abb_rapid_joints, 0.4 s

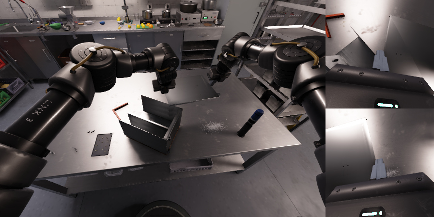R joints 101 19 -125 46 -54 21 -65, 767 -308 1028, 33 6 -94, 22 -98 2, 0. L joints 98 -8 -107 57 -71 -13 -11, 698 -2 1027, 50 7 -86, 21 -98 4, 0. Torso joints 789. Base. Camera 131 -1 1485, 68 0 -73, -1 -100 0
T_ROB_R: MoveAbsJ [101.4,18.5,-125.1,46.4,-54.0,21.4,-65.4], vmax, fine, tool0;
T_ROB_R: g_MoveTo 0.0;
T_ROB_L: MoveAbsJ [97.7,-8.2,-106.5,57.3,-70.6,-13.4,-11.2], vmax, fine, tool0;
T_ROB_L: g_MoveTo 0.0;
Set_torso [789.0];
Set_base [0.0,0.0,0.0];

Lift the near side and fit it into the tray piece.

T_ROB_R: MoveAbsJ [101.2,17.4,-124.7,45.6,-53.5,22.5,-65.6], vmax, fine, tool0;
T_ROB_L: MoveAbsJ [97.8,-7.0,-105.9,58.9,-70.4,-13.7,-10.5], vmax, fine, tool0;
